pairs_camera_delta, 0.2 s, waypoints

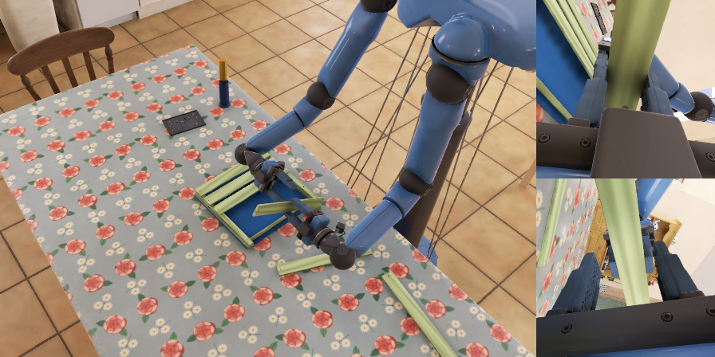R 61 50 1686, 61 60 -52, 42 -80 -42, 58. L 73 89 1624, -61 -59 52, 41 -81 -42, 39. Base. Camera 1414, 2 -68 -74

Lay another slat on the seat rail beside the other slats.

R: position x=+11 y=+10 z=-10 rotation rx=+0.6 ry=-0.1 rz=-0.6 | L: position x=+0 y=+0 z=+0 grip=-14 | base forward=+0 left=+0 turn_left=+0.0
